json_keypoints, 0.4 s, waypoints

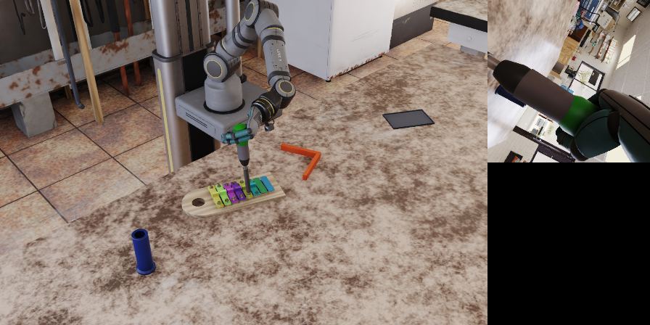R 477 -332 219, -46 -84 -28, 85 -51 14, 0, tips 12 36 101, 18 40 103, 4 36 101. Base. Camera 1393 -1051 967, -62 53 -58, 66 75 -3
{"arm": {"points": [533.0, -231.0, 252.5, 468.8, -326.7, 217.5, 485.7, -337.0, 220.4], "thumb": [12.4, 36.4, 101.3], "index": [17.5, 40.4, 102.9], "middle": [3.7, 35.8, 100.7]}, "base": [0.0, 0.0, 0.000]}

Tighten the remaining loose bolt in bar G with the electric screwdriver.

{"arm": {"points": [532.9, -230.7, 247.1, 468.8, -326.3, 211.7, 485.7, -336.6, 214.5], "thumb": [18.7, 55.1, 93.1], "index": [15.5, 17.8, 88.5], "middle": [4.0, 34.8, 99.3]}}
